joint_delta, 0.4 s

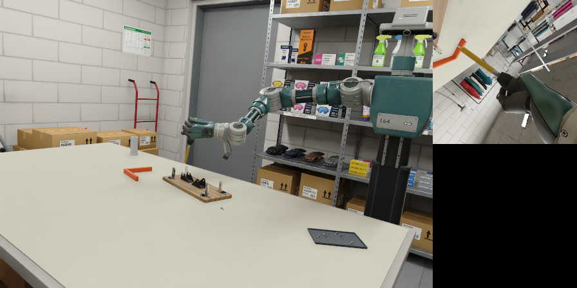R joints 43 78 -68 87 -19 -73 15, 490 -683 242, -14 -98 15, 98 -16 -14, 0, tips 35 64 102, 20 38 67, 5 37 66, -9 34 61, -23 33 58. Torso joints 700. Base. Camera 1482 214 420, -79 -58 -18, -60 79 9

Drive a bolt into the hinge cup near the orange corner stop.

R501501501504502497498500t500501499i501508488m500508493r499511495l501507491 B501452500
